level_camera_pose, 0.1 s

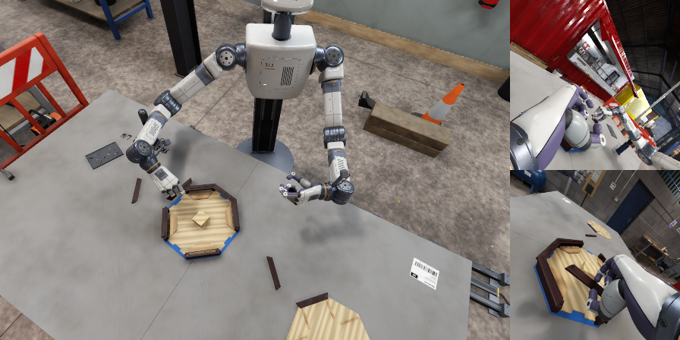R -262 951 493, 25 96 -13, 70 -27 -66, 7, tips 18 31 107, 18 61 108, 6 45 63, -10 43 56, -22 42 51. L 136 780 461, -83 0 55, 54 17 82, 20, tips 16 -23 106, 17 -72 107, 6 -44 74, -10 -40 66, -21 -39 60. Base. Camera 1048, 4 84 54, 100 -5 0
R434738373525596487570473434007t500500500i500500500m500500500r500500500l500500500 L534695365417500555554517582020t500500500i500500500m500500500r500500500l500500500 B500500500

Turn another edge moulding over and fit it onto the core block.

R428746373514598485580480443000t500503498i502493497 L534695365417500555554517582021
